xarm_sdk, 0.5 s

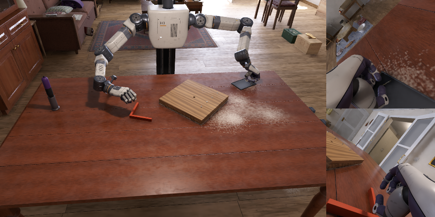R 684 -253 76, 29 55 -78, 37 69 62, 4, tips 18 33 106, 18 61 108, 7 44 74, -10 40 66, -21 39 60. L 413 559 10, 0 0 -100, -12 -99 0, 3, tips 18 -34 107, 18 -60 108, 7 -43 74, -10 -40 66, -21 -39 60. Base. Camera 1732 -163 856, -78 6 -62, 8 100 0
right.set_servo_cartesian([684.1, -253.4, 76.4, 141.6, -0.4, 151.9])
right.set_gripper_position(39)
right.move_thumb(17.5, 33.2, 105.9)
right.move_index(17.9, 61.2, 107.7)
right.move_middle(6.6, 44.0, 74.3)
right.move_ring(-9.7, 40.4, 65.5)
right.move_little(-21.5, 39.3, 59.6)
left.set_servo_cartesian([413.3, 559.2, 10.2, -179.9, -0.1, -7.1])
left.set_gripper_position(27)
left.move_thumb(17.7, -33.7, 106.6)
left.move_index(18.0, -60.3, 108.1)
left.move_middle(6.6, -43.2, 73.8)
left.move_ring(-9.8, -40.0, 66.3)
left.move_little(-21.0, -38.8, 59.8)
base.move(0.0, 0.0, 0.0)

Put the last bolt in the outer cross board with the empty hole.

right.set_servo_cartesian([684.0, -253.5, 76.5, 141.6, -0.4, 151.9])
right.set_gripper_position(38)
right.move_thumb(17.5, 33.0, 106.0)
right.move_index(17.8, 61.2, 107.6)
right.move_middle(6.6, 44.0, 74.4)
right.move_ring(-9.7, 40.5, 64.8)
right.move_little(-21.4, 39.3, 59.7)
left.set_servo_cartesian([416.7, 558.6, -3.7, -179.9, 0.3, -6.6])
left.set_gripper_position(26)
left.move_thumb(17.7, -34.2, 106.8)
left.move_index(17.9, -60.5, 108.2)
left.move_middle(6.6, -43.3, 74.0)
left.move_ring(-9.8, -40.0, 66.4)
left.move_little(-21.6, -38.9, 59.3)
base.move(0.0, 0.1, 0.0)
